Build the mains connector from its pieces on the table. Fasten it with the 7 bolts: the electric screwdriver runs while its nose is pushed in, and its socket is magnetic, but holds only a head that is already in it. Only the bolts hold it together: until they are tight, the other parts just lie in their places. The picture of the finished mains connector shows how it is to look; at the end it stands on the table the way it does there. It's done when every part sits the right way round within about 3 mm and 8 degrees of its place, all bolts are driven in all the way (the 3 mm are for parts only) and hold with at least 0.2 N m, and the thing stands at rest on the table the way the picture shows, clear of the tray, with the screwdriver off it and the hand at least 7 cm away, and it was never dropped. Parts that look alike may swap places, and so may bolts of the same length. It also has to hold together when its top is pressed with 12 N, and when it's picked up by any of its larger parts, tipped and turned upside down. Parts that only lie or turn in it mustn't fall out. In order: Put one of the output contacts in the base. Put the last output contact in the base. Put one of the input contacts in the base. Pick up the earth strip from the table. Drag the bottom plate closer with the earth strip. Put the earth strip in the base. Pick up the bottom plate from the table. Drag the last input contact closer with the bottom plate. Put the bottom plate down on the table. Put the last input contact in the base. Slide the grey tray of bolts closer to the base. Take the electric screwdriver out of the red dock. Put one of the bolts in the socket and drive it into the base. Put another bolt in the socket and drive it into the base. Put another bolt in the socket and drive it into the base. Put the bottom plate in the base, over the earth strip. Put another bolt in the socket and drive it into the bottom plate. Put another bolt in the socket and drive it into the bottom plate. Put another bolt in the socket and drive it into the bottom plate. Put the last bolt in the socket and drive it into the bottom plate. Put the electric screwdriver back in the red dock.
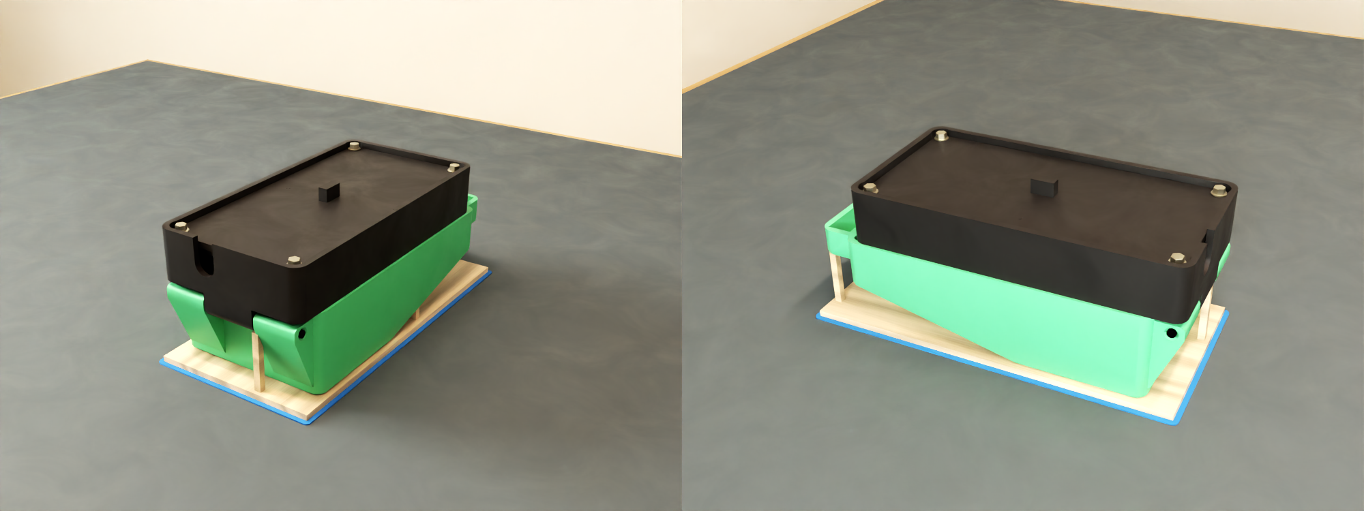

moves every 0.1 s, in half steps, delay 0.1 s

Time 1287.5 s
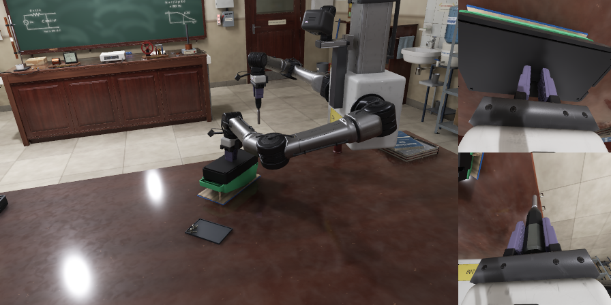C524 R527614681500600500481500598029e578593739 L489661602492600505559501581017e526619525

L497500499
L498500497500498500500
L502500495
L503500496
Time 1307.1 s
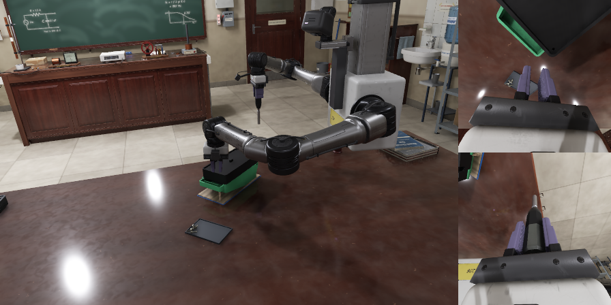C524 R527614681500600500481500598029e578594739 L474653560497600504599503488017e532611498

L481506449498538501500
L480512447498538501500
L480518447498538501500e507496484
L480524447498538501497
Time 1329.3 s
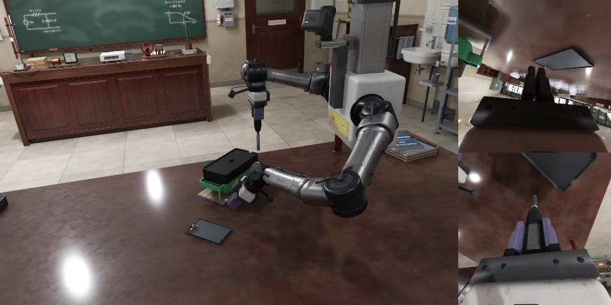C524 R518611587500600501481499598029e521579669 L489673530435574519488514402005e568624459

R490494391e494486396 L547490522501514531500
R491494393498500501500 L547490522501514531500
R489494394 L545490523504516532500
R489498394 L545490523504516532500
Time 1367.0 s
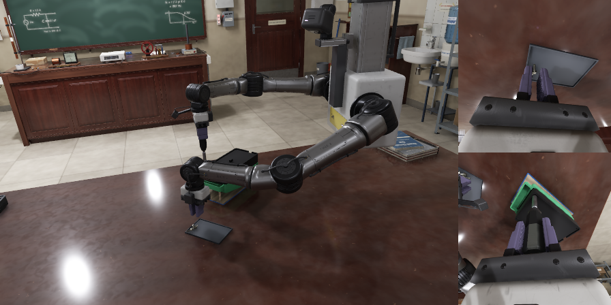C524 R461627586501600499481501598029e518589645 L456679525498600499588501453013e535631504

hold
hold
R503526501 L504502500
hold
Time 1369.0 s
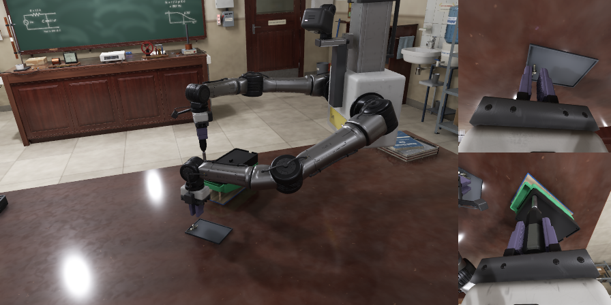C524 R461627586501600499481501598029e518589645 L456679525498600499588501453013e535631503

hold
R500514500
R500512500
hold
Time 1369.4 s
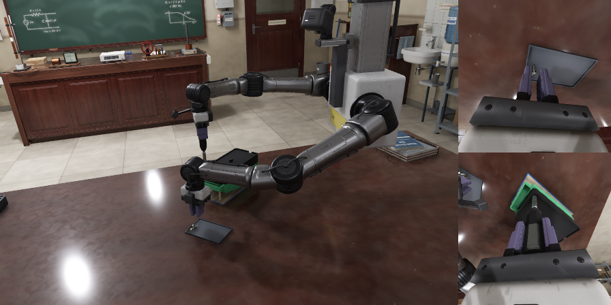C524 R461627586501600499481501598029e518589645 L456679525498600499588501453013e535631503

hold
hold
hold
hold
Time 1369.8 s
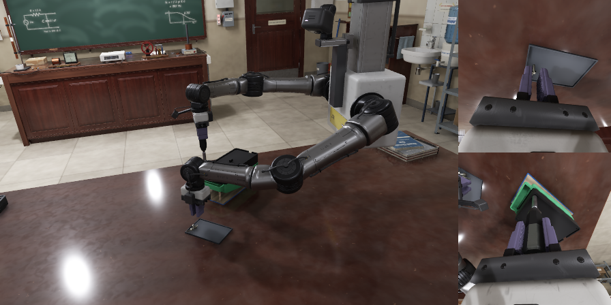C524 R461627586501600500481501598029e518589645 L456679525498600499588501453013e535631503

hold
hold
hold
hold
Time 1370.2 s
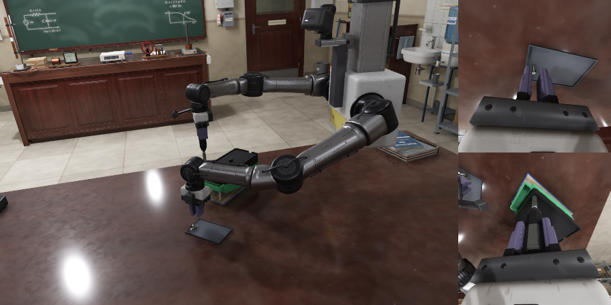C524 R461627586501600500481501598029e518589645 L456679525498600499588501453013e535631503

Re498550497
hold
hold
hold
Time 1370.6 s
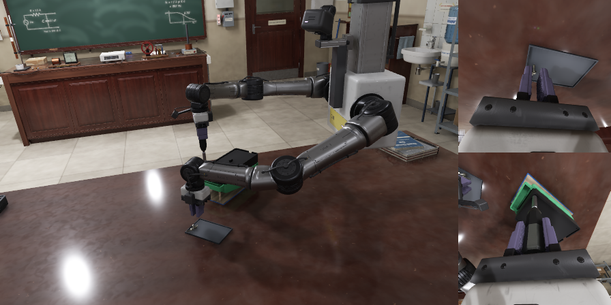C524 R461627586501600500481500598029e517595644 L456679525498600498588501453013e535632503

hold
hold
hold
hold
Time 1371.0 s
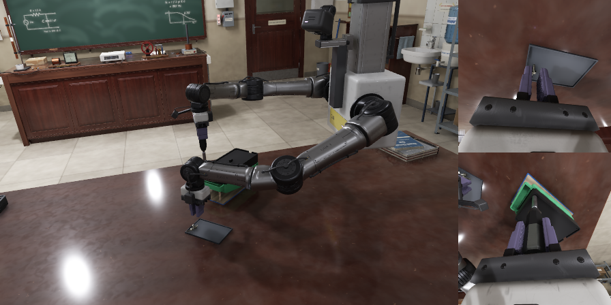C524 R461627586501600499481501598029e517595644 L456679525498600499588501453013e535631503

hold
hold
R501510502
hold
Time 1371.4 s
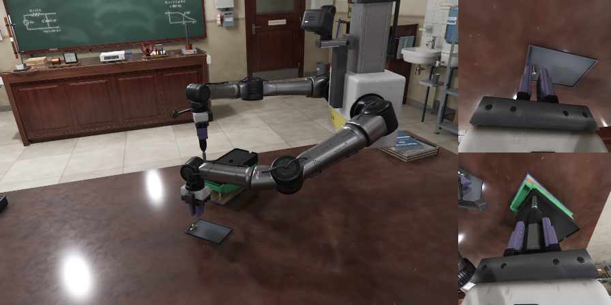C524 R461627586501600500481501598029e517595644 L456679525498600499588501453013e535631503

hold
hold
hold
hold
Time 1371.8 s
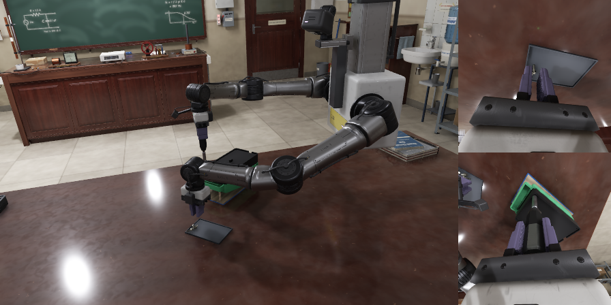C524 R461627586501600499481501598029e517595645 L456679525498600499588501453013e535631503

Re500544488
Le499498503
hold
hold
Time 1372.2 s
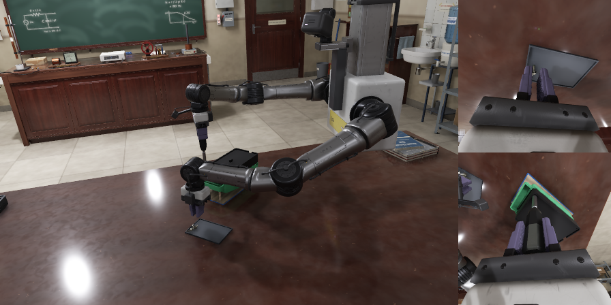C524 R461627586501600500481501598029e517600643 L456679525498600498588501453013e535633503

hold
hold
R500512500
hold
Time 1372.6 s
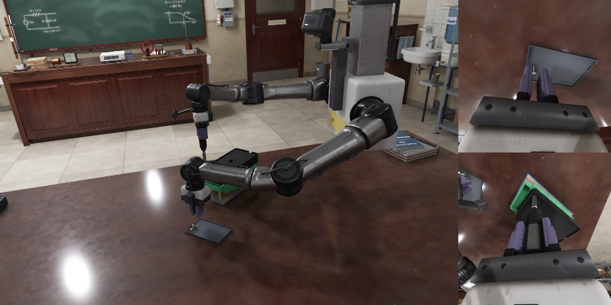C524 R461627586501600499481501598029e517600643 L456679525498600499588501453013e535633503

hold
hold
hold
hold
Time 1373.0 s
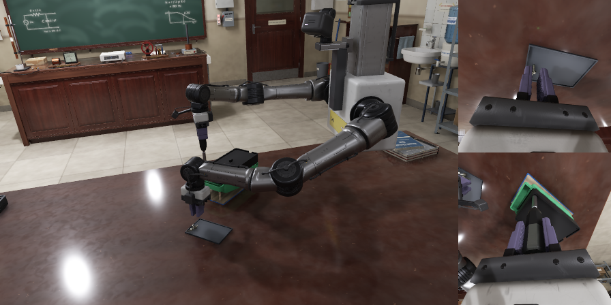C524 R461627586501600499481501598029e517600643 L456679525498600499588501453013e535633503

hold
hold
hold
hold
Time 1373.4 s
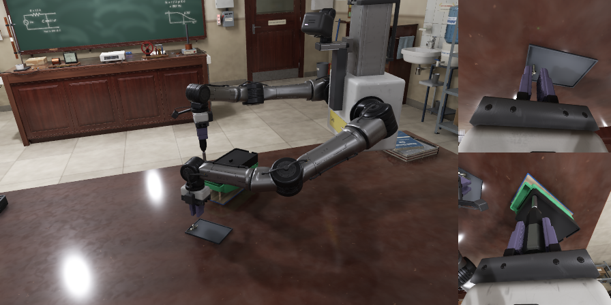C524 R461627586501600500481501598029e517600643 L456679525498600499588501453013e535633503

hold
R501512502e501540490
hold
hold
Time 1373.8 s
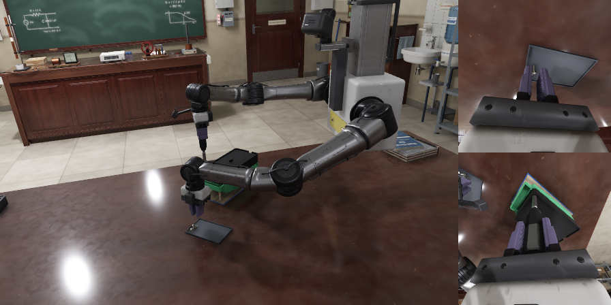C524 R461627586501600499480501598029e518602642 L456679525498600499588501453013e535634502

hold
R500510500
hold
hold
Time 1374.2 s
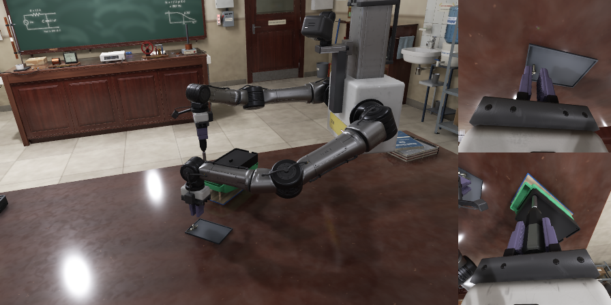C524 R461627586501600500481501598029e518604641 L456679525498600499588501453013e535635502

R501512502
hold
hold
hold
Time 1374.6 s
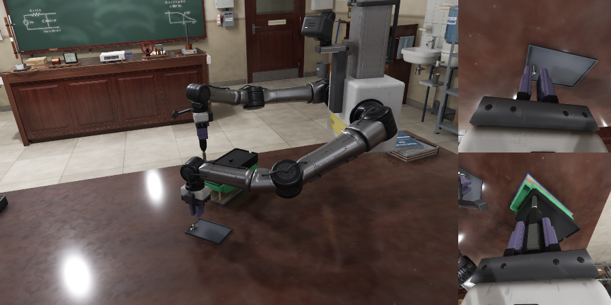C524 R461627586500600499481501598029e518604641 L456679525498600499588501453013e535635502

hold
hold
hold
hold
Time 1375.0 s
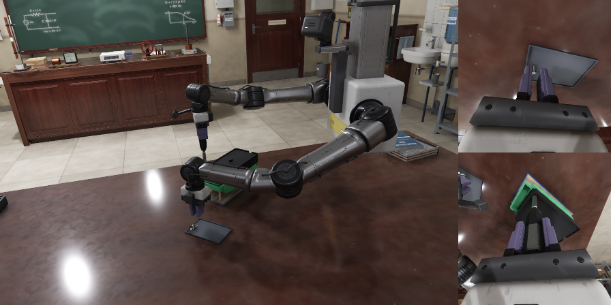C524 R461627586500600499481501598029e518604641 L456679525498600499588501453013e535635502

hold
Re503534485
hold
hold
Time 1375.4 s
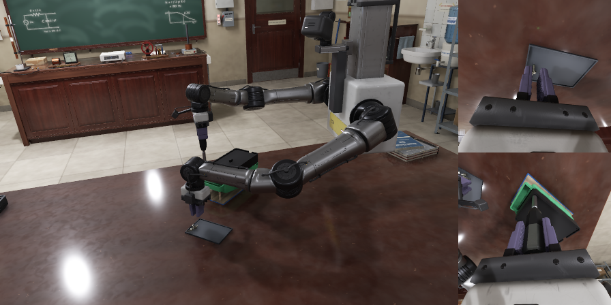C524 R461627586501600499480501598029e518606640 L456679525498600499588501453013e535634502

hold
hold
hold
hold
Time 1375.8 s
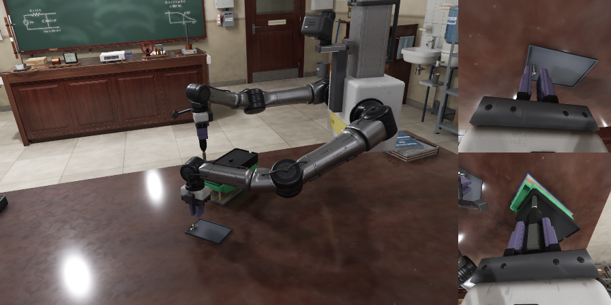C524 R461627586501600499481501598029e518607639 L456679525498600499588501453013e535634502

hold
hold
hold
hold
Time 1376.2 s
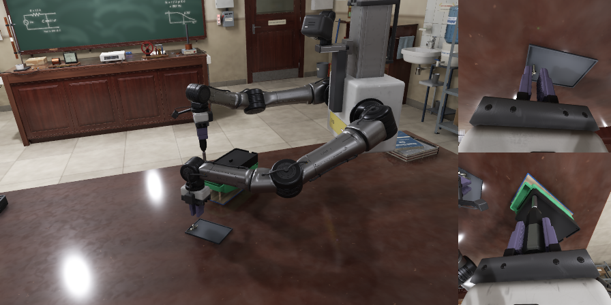C524 R461627586501600499481501598029e518607639 L456679525498600499588501453013e535634502

hold
hold
hold
hold
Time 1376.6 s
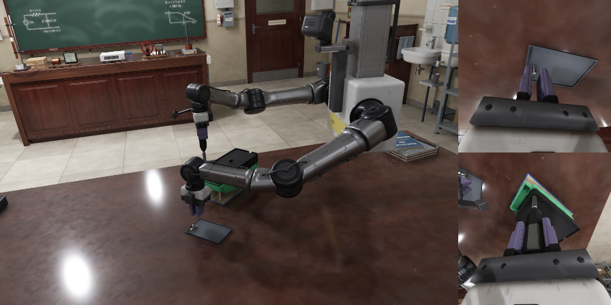C524 R461627586501600499481501598029e518607639 L456679525498600499588501453013e535634502

hold
hold
hold
hold
